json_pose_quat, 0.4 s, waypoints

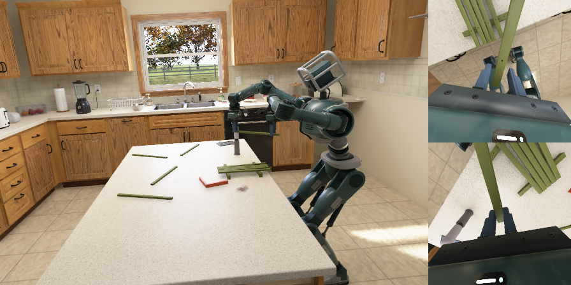R 535 -159 234, 0 0 -100, 54 84 0, 17. L 324 -23 232, 0 0 -100, -55 -84 0, 36. Base. Camera 789 1694 662, -6 -96 -26, -100 7 -5
{"right": {"position": [0.535, -0.159, 0.234], "rotation": [0.001, 0.283, 0.959, -0.001], "gripper": 0.017}, "left": {"position": [0.324, -0.023, 0.232], "rotation": [0.000, -0.958, 0.286, 0.000], "gripper": 0.036}, "base": [0.000, 0.000, 0.000]}

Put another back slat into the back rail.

{"right": {"rotation": [0.000, 0.283, 0.959, 0.000], "gripper": 0.000}, "left": {"position": [0.324, -0.023, 0.230], "rotation": [0.000, -0.958, 0.285, -0.001], "gripper": 0.000}}
